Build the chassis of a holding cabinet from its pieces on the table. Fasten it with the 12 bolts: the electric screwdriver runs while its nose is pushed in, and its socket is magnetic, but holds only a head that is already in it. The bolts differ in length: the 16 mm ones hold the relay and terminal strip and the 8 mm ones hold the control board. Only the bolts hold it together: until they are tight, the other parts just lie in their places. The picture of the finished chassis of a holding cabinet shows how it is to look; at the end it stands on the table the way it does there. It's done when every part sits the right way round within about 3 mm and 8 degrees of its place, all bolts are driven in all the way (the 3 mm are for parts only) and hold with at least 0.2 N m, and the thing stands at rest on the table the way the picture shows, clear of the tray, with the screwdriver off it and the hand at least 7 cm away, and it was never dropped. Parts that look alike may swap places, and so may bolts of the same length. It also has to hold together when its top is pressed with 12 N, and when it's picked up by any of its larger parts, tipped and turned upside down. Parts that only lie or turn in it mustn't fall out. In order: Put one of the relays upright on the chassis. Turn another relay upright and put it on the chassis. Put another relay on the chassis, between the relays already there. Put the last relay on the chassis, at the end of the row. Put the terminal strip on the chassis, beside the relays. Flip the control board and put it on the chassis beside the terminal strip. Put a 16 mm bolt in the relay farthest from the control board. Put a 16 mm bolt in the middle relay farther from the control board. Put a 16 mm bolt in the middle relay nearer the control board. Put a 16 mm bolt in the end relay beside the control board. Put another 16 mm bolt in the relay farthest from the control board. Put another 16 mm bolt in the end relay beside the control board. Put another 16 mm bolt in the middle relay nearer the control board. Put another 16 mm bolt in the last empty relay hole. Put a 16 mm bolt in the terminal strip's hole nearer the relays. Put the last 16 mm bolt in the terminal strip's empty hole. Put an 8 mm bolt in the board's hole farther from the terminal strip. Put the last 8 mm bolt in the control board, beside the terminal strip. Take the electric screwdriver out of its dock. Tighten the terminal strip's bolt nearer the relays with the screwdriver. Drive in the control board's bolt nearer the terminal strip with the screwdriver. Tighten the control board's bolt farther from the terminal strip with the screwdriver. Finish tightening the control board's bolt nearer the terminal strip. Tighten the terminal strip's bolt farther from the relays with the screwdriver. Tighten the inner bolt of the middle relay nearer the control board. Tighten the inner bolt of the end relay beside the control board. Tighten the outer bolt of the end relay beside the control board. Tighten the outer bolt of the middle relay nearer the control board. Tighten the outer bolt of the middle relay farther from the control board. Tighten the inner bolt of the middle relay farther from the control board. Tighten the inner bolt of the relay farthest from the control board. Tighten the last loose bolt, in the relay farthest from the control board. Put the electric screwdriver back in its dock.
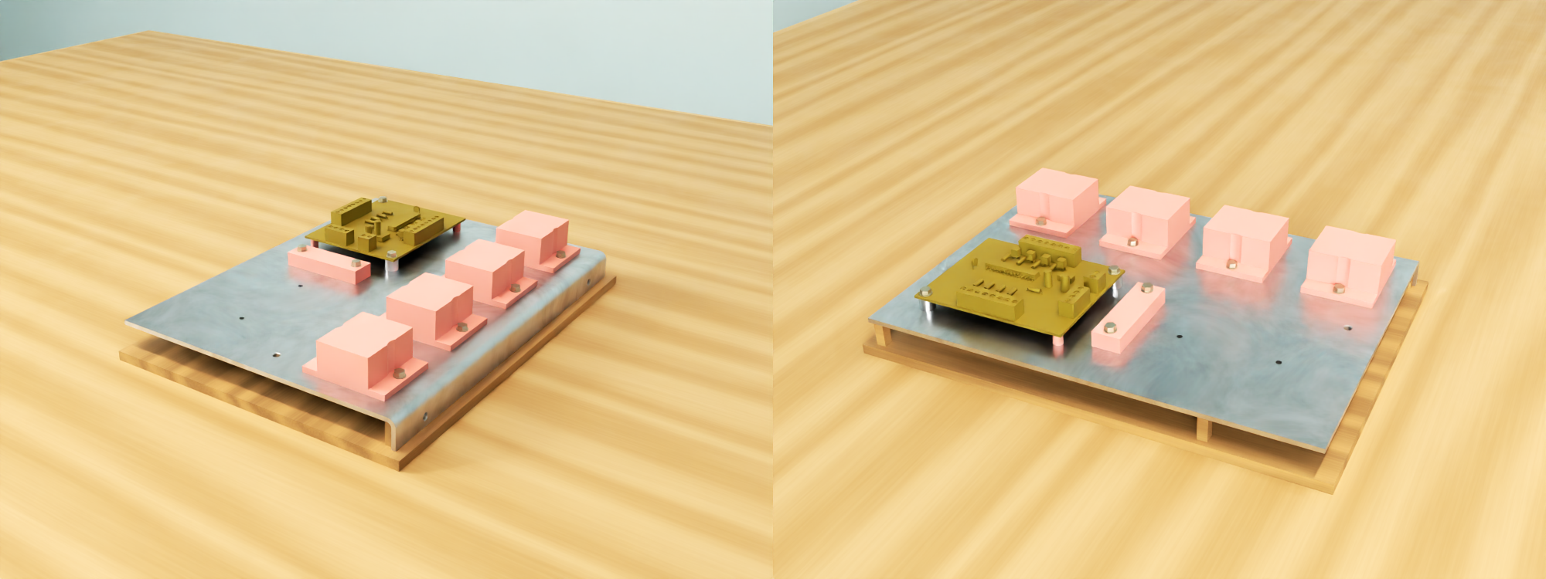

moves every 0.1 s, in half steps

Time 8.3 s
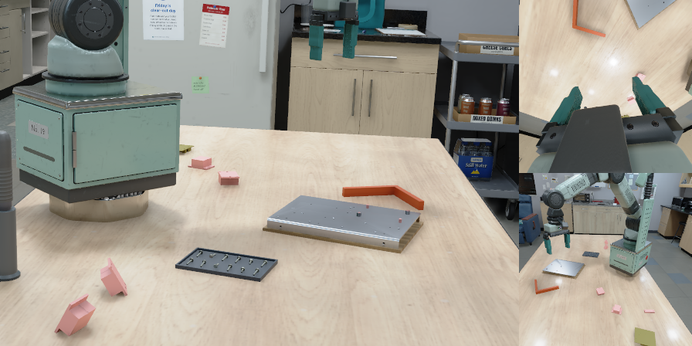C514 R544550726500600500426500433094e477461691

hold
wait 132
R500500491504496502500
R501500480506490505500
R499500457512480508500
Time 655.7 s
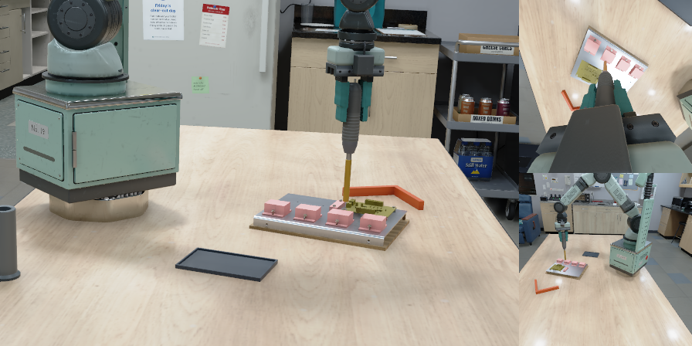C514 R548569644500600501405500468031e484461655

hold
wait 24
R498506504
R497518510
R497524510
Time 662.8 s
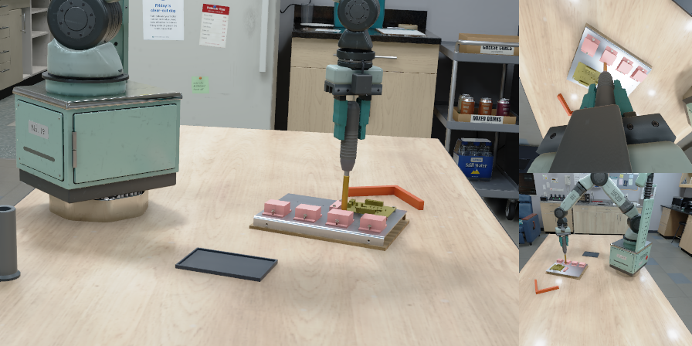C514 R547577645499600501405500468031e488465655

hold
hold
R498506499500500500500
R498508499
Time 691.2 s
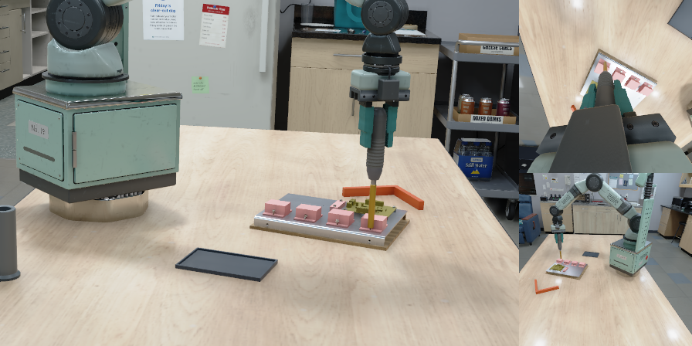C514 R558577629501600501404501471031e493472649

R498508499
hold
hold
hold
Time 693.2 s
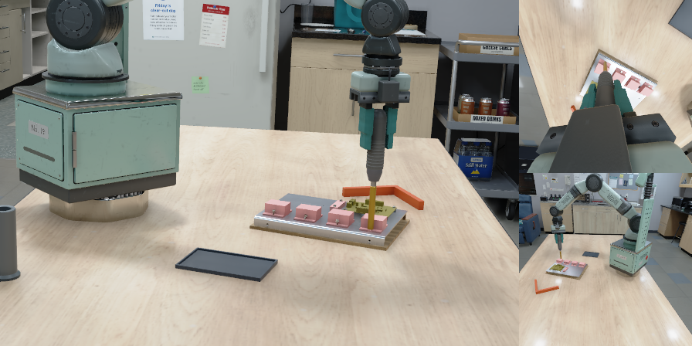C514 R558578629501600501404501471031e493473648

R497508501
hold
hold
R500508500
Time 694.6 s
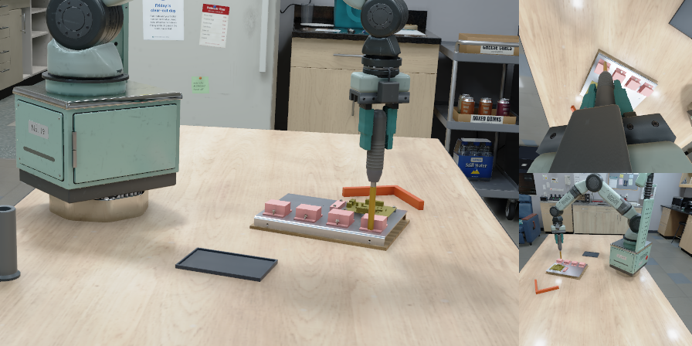C514 R558578629501600501404502471031e493473648

R500502500
R500498500
R490498502499500493500
R479502498501500485500
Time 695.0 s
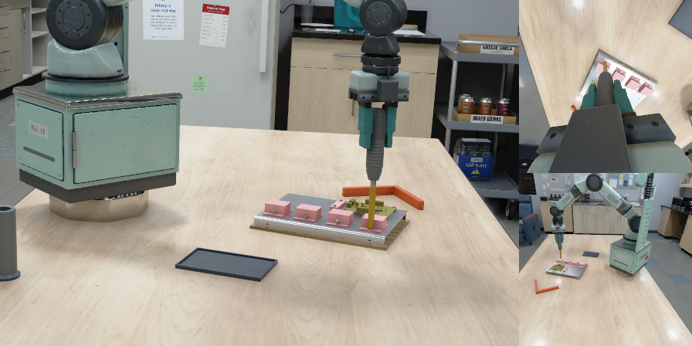C514 R557578629503600501404504471031e492471648

R473502500501500480500
R467502499501500476500
R463502502500500473500
R465502498502500474500
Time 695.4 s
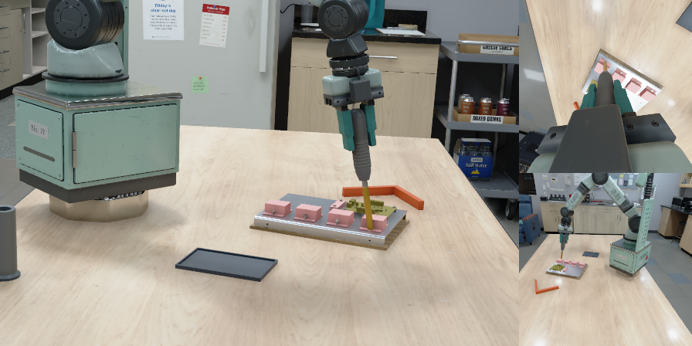C514 R550578629522598501407522471031e483462645

R471500499502500479500
R476498499502500483500
R479498501500500487500
R487498498502500492500
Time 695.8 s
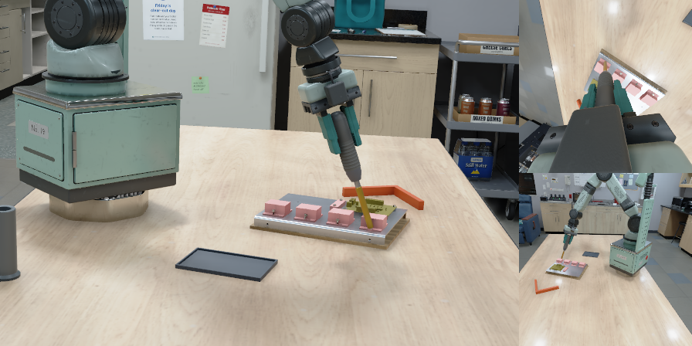C514 R544579629536593501411535471031e476458638

R496494498
R497490501501498498500
R497482501
R499470502
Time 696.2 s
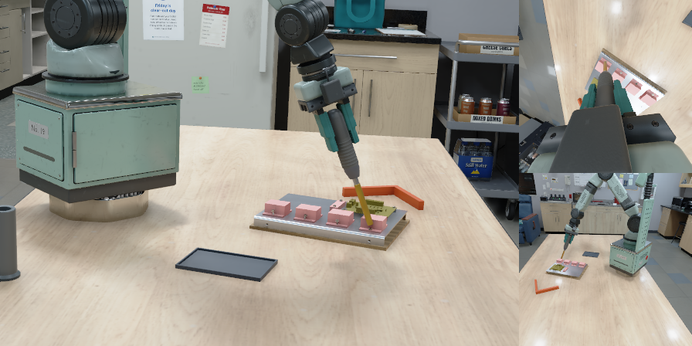C514 R544577629537593502411536471031e474457637

R500476500
R500490500
hold
hold
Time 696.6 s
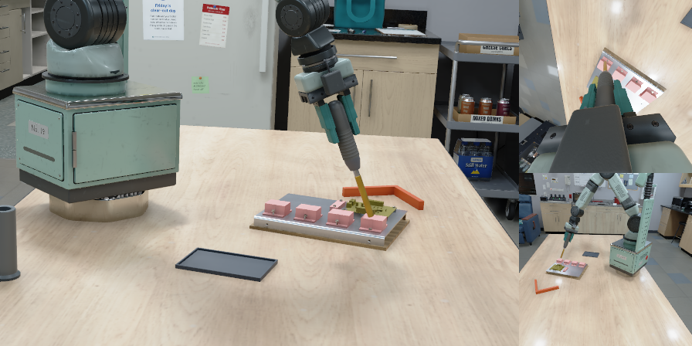C514 R544574629537593502411536471031e472456638

hold
hold
hold
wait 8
R501488503500500504500
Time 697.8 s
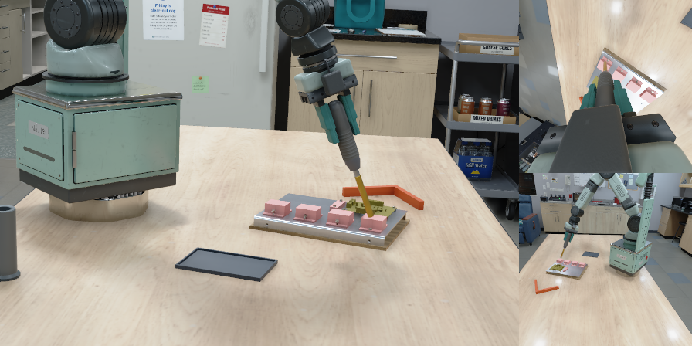C514 R544574629537593502411536471031e473456638

R502476505499500511500
R501472512498500521500
R496478516498498530500
R500486513499498533500
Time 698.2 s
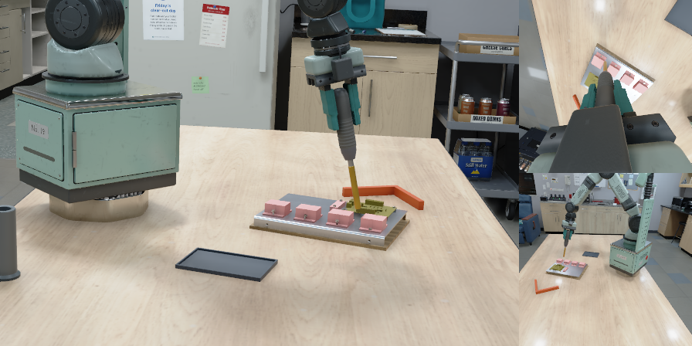C514 R543569631519598502406519470031e475455647

R504494515497498532500
R504500515497498528500
R502500510499498520500
R500498504499500511500
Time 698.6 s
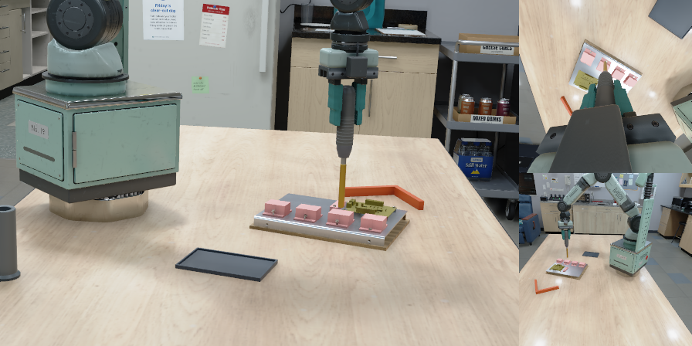C514 R544569634501600501405501469031e482460652

hold
hold
hold
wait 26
R497506501
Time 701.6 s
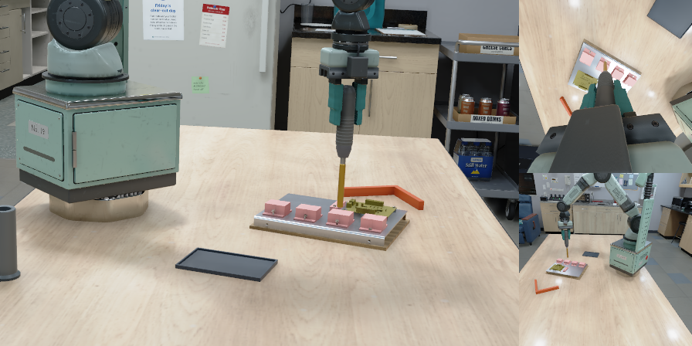C514 R544569634500600500405500469031e482460652

R495516502
R494522504
R497520501
R499516502
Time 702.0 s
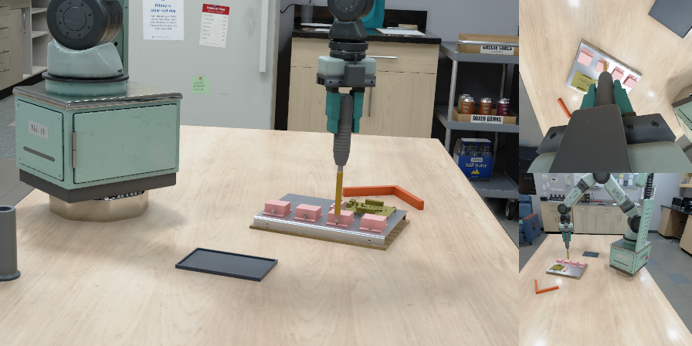C514 R543573634500600500405500469031e484461652

R501510503
R503508504
R502506501
R500504500
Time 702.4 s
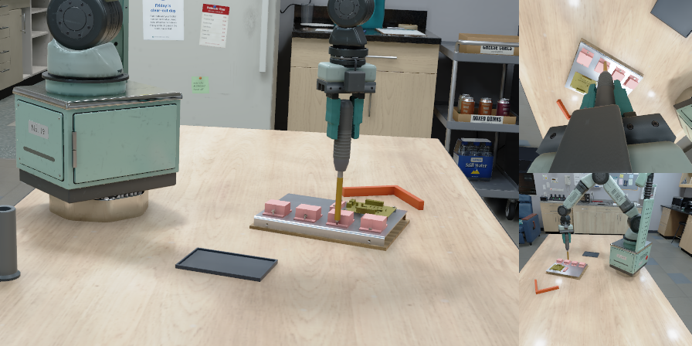C514 R543575635500600500405500469031e485462652

hold
hold
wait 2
R500500500
R500504500
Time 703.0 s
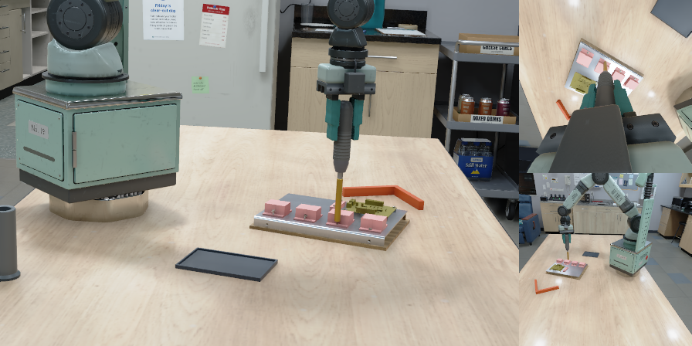C514 R543576635500600500405500469031e485463652

R500510500
R500512500
hold
hold
